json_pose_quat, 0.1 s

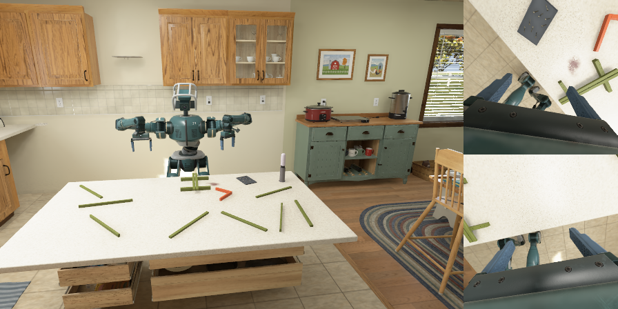R 436 -309 1011, 0 0 -100, 1 -100 0, 110. L 428 310 1009, -1 0 -100, 66 -75 0, 110. Base. Camera 2493 68 1568, -95 13 -29, 13 99 0
{"right": {"position": [0.436, -0.309, 1.011], "rotation": [0.001, -1.000, -0.007, -0.001], "gripper": 0.110}, "left": {"position": [0.428, 0.310, 1.009], "rotation": [0.001, -0.936, -0.352, 0.003], "gripper": 0.110}, "base": [0.000, 0.000, 0.000]}

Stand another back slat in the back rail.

{"right": {"rotation": [0.002, -1.000, -0.007, -0.001]}, "left": {"position": [0.428, 0.309, 1.009]}, "base": [0.000, -0.009, -0.027]}
